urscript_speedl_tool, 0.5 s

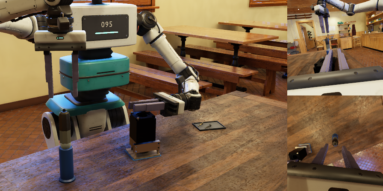R -213 286 975, 0 100 0, -99 0 -16, 52. L -23 393 1186, -83 -8 -56, -56 -3 83, 18. Base. Camera 1311, 1 29 96, 100 -2 0

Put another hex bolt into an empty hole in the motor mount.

speedl(in_tool([0.000, 0.000, 0.000, 0.00, 0.00, 0.00]), a=5) # right
rq_move(151) # right
speedl(in_tool([0.069, 0.013, -0.093, -0.09, -0.38, -0.84]), a=5) # left
rq_move(226) # left
set_base([0.000, 0.000, 0.000])
